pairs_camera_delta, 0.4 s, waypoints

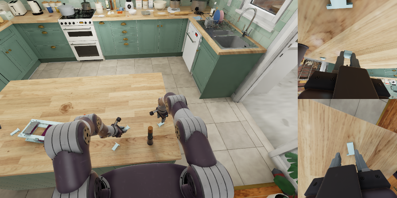R 100 163 1045, 0 65 76, 56 63 -54, 44. L -192 237 985, 38 16 91, -72 -57 40, 22. Base. Camera 967, 0 -64 -76

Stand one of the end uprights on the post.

R: position x=+0 y=+0 z=+0 rotation rx=+0.1 ry=+0.0 rz=+0.0 | L: position x=-70 y=-36 z=-51 rotation rx=-1.1 ry=-5.8 rz=+23.6 grip=-3 | base forward=+0 left=-1 turn_left=+0.0
